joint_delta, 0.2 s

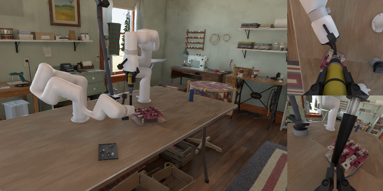R joints 102 -70 -106 133 -2 60 -122, 392 -160 876, -42 85 -32, 85 49 21, 5. L joints 42 20 20 76 -7 85 -25, 376 -145 1087, 1 1 -100, -100 -8 -1, 35. Camera 1310 -1024 1345, -66 70 -28, 72 69 3

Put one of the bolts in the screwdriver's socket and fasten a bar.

R500499501499502501500496 L521504472492515506728485
